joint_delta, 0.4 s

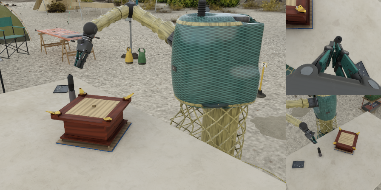R joints 135 64 46 121 -82 -48 12, 705 -273 243, 41 33 -85, 63 -78 0, 6. Torso joints 575. Base. Camera 788 1321 661, -27 -89 -37, -96 30 -1

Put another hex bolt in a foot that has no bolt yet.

R509388511540504468656494 T496 B500500500
